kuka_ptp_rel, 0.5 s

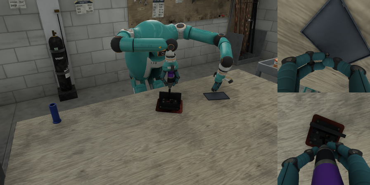R joints 106 57 -73 91 99 -90 -21, 531 -143 165, -5 4 -100, 21 98 3, 20, tips 0 -20 145, 12 15 146, -12 20 145. L joints 92 55 -76 75 -83 89 -24, 530 231 29, -26 -1 -97, 44 -89 -11, 0, tips 0 6 128, 12 -6 130, -12 -4 130. Torso joints 419. Base. Camera 1411 -722 664, -81 35 -47, 41 91 -3

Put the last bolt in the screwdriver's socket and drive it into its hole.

R: GRIP(5.2)
L: PTP_REL {A1 1.02, A2 0.58, A3 0.47, A4 0.64, A5 0.61, A6 1.24, A7 0.46}
